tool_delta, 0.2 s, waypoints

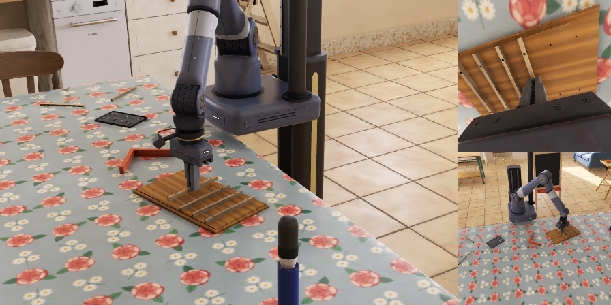R -115 740 1516, 0 100 0, -70 0 71, 5. Base. Camera 773, -1 40 92, 100 3 0

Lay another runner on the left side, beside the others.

R500500502500500500496
